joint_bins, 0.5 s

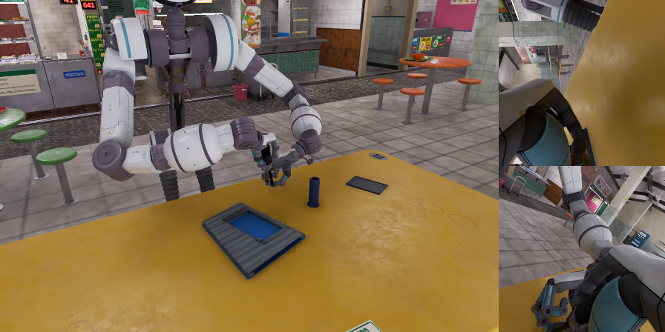R joints 62 18 -61 100 95 -73 -57, 481 192 932, -18 27 -94, -48 81 33, 23, tips 21 30 152, 33 72 154, 7 74 154. L joints 5 55 -14 112 113 -60 -155, 457 229 808, 59 -59 -55, 71 71 0, 0, tips 25 -51 133, 28 -66 136, 9 -55 81. Torso joints 517. Base. Camera 1529 -368 1458, -83 38 -42, 43 90 -3

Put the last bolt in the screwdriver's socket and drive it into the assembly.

121 137 129 148 91 155 207 17 128 128 128 128 128 128 128 128 128 128 128 128 128 128 128 128 0 128 128 128 128 128 128 128 128 128 128 128 128 128
